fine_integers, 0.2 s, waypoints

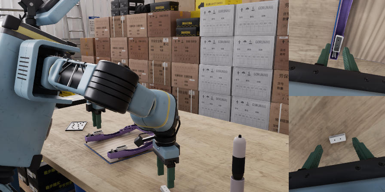R 287 -500 54, 1 0 -100, 44 90 1, 76. L 387 39 87, 0 0 -100, -16 -99 0, 32. Base. Camera -327 -1058 514, 67 71 -22, 72 -69 -2
28650,-49991,5412,7030,30548,61,7583,38665,3944,8713,31273,-2474,-63,3193,0,0,0

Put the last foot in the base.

28650,-49991,3912,7164,30670,91,7183,38589,3946,8624,31271,-2475,-64,3193,42,-24,0
